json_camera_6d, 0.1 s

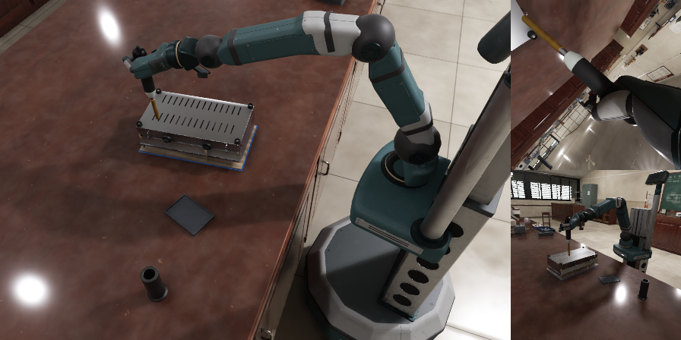R -319 -290 1062, -68 -46 57, -71 63 -33, 0, tips 35 62 104, 20 35 71, 6 34 71. Base. Camera 944, -1 -63 -78
{"arm": {"position": [-0.319, -0.290, 1.062], "rotation": [0.204, 0.627, 0.752, -0.707, 0.625, -0.331], "gripper": 0.000, "thumb": [0.035, 0.062, 0.104], "index": [0.020, 0.035, 0.071], "middle": [0.006, 0.034, 0.071]}, "base": [0.000, 0.000, 0.000]}

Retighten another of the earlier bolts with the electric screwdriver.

{"arm": {"position": [-0.361, -0.295, 1.070], "rotation": [0.204, 0.634, 0.746, -0.707, 0.623, -0.336], "gripper": 0.000, "thumb": [0.034, 0.064, 0.102], "index": [0.022, 0.046, 0.055], "middle": [0.006, 0.043, 0.057]}, "base": [0.000, 0.000, 0.000]}
